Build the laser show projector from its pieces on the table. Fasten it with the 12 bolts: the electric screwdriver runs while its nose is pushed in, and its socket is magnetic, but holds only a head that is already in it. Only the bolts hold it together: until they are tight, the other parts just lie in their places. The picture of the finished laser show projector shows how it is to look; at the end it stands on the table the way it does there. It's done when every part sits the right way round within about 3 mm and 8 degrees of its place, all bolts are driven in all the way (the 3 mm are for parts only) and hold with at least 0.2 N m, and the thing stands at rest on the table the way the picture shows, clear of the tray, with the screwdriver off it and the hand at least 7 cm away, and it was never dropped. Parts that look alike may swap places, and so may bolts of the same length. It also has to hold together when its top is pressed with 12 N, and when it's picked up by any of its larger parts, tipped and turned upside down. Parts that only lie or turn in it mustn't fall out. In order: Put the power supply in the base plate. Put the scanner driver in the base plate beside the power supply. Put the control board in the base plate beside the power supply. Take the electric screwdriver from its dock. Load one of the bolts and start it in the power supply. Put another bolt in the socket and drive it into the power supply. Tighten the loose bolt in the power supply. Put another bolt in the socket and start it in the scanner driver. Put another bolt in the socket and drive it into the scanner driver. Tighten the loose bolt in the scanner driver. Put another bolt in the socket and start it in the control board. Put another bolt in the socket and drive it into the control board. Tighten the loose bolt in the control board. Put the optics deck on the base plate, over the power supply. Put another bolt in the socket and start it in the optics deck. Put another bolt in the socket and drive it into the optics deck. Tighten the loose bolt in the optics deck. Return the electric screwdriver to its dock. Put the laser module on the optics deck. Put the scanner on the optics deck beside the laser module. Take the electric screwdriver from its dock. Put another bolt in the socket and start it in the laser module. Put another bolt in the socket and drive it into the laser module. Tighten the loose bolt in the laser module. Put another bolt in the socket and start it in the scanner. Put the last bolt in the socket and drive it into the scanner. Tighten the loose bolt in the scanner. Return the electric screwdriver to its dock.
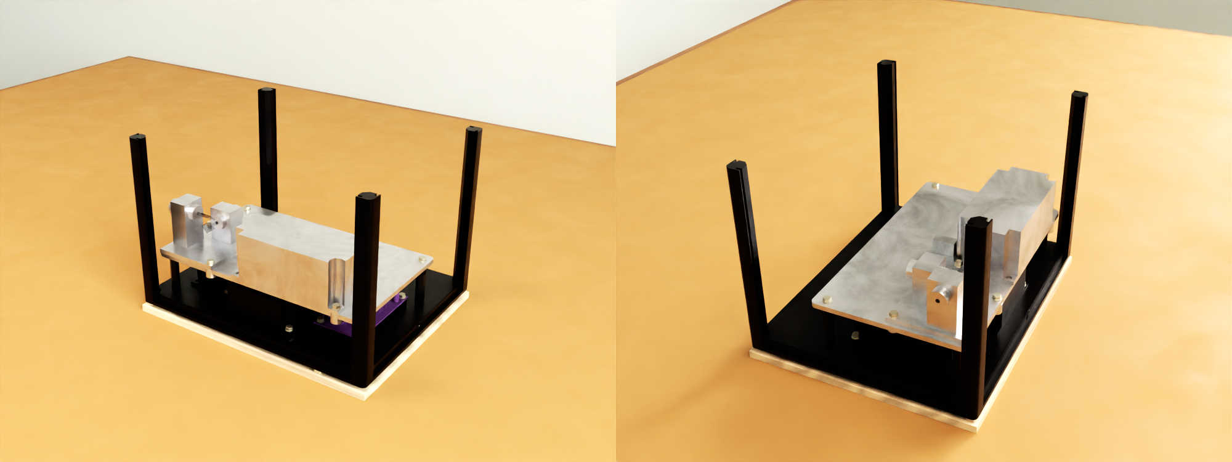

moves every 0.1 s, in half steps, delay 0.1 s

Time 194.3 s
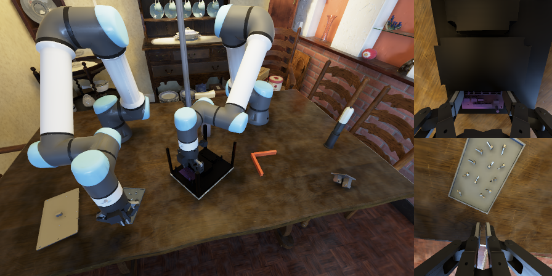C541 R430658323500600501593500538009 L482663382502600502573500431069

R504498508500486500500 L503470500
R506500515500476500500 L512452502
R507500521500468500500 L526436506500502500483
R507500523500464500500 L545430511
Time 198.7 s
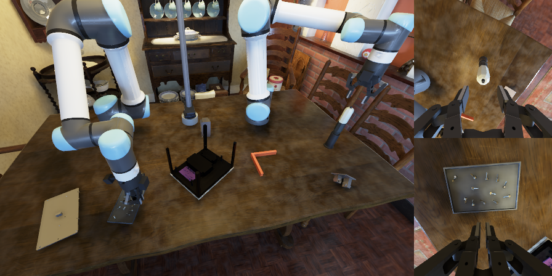C541 R437658343500600500513500599009 L662601433499600500559500419052

hold
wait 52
R498502496 L500504500500502500500
R492504488500502500500 L500512500500506500500
R485506477 L498524499500508500500
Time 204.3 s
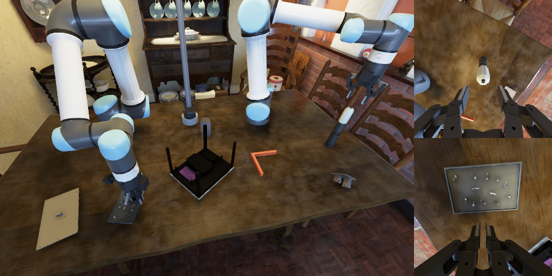C541 R436658341500600500514500599009 L662602433499600500558500418052

R478510467500504500500 L498536499500512500500
R478512464500504500500 L498546499500512500500
R483510471500504500500 L500554500500508500500
R488506480 L500556500500506500500
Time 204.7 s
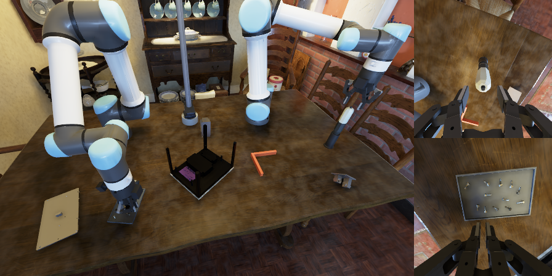C541 R432660335500600501517499599009 L662611432499600500551500414052

L500558500
L498552499
R500498500 L498542499
L500530500
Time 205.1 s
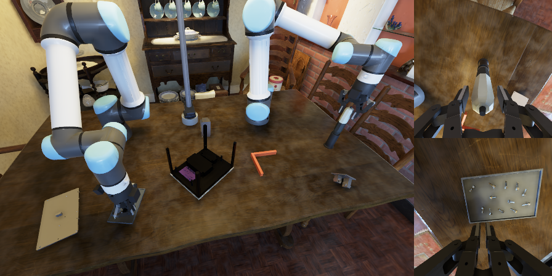C541 R431660334500600500517500599009 L662622432499600500550501413052

R500500500 L502518501
hold
L500502500
L500500500500500500460
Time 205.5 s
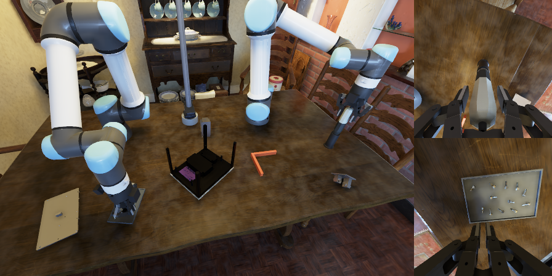C541 R431660334500600500517500599009 L662625432499600500550500413052

L500500500500500500460
L500500500500500500460
L500500500500500500490
L500500500500500500490
L500500500500500500490
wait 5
L500494500
L500486500
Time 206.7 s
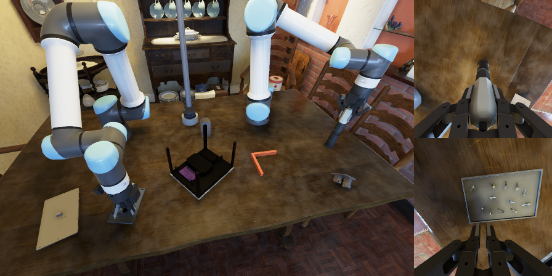C541 R431660334500600500517500599009 L662625432499600500550500413032

L500472500
L500456500
L500440500
L500428500
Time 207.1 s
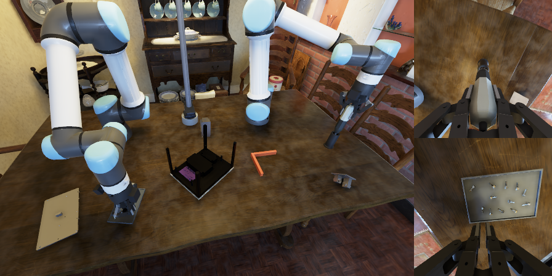C541 R431660334500600500517500599009 L662618432499600500550500413032

L500422500
L500422500
L502434501
L502454501
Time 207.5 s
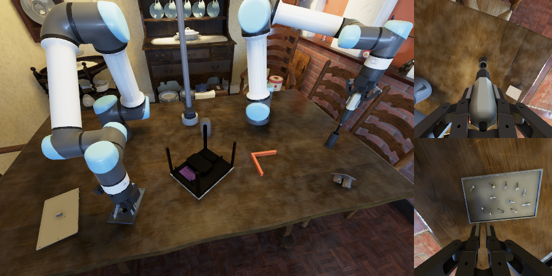C541 R431660334500600500517500599009 L662602433499600500550500413032

L500474500500500500500
hold
hold
hold
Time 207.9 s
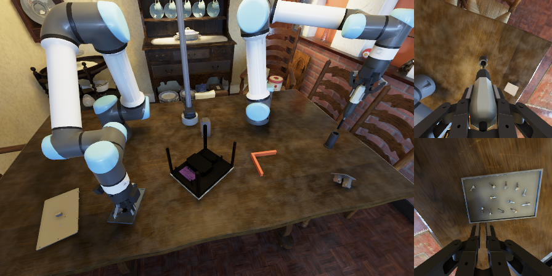C541 R431660334500600500517500599009 L662598433499600500550500413032

hold
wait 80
R497502500504500495500
R494506501508498491500
R490510500513494484500
